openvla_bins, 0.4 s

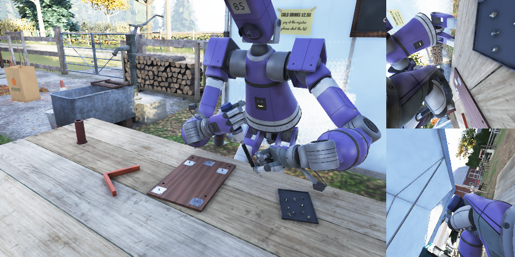R 167 -66 779, 89 -45 -12, -3 21 -98, 0, tips 35 65 102, 20 38 67, 5 37 67, -9 34 61. L 182 126 824, -87 38 31, -22 26 -94, 0, tips 16 -41 106, 19 -53 108, 7 -45 65, -10 -42 58. Base. Camera 498, 0 -94 -35

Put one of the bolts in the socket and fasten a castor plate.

128 128 128 128 128 128 0 128 128 128 128 128 128 128 128 128 127 128 128 136 135 129 128 128 128 0 128 128 128 128 128 128 128 129 128 128 129 129 128 128 128
